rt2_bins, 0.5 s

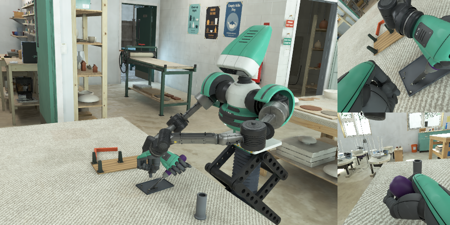R 395 69 75, -68 33 -66, 21 94 26, 0, tips 35 62 103, 20 35 71, 6 36 68, -9 32 63, -22 31 60. L 589 77 96, 1 1 -100, -15 99 1, 0, tips 21 -44 81, 17 -47 124, 6 -43 74, -10 -40 66, -22 -39 60. Base. Camera 1123 1159 686, -47 -84 -25, -88 48 5

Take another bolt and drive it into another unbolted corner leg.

0 134 127 129 128 128 128 255 128 128 128 128 128 128 128 128 128 128 128 128 128 128 128 128 128 128 128 128 128 255 128 128 128 128 128 128 128 128 128 128 128 128 128 128 128 128 128 128
